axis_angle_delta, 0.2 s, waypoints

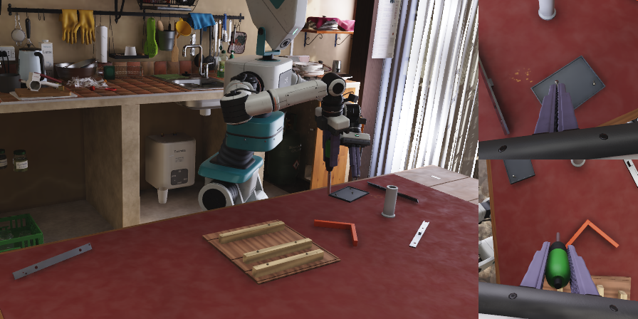R 391 -335 228, 3 23 -97, 66 -74 -15, 30. L 451 31 77, 22 -46 -86, -77 -62 14, 2. Base. Camera 589 -1949 702, -29 91 -29, 95 31 5

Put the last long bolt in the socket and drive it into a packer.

right position: 1.9 4.5 1.0; rotation: -0.37 -0.20 0.91 5.0; gripper: 0.0
left position: -0.4 -0.2 0.2; rotation: -0.80 -0.57 -0.18 8.2; gripper: 0.5
base: 0.0 0.0 0.0
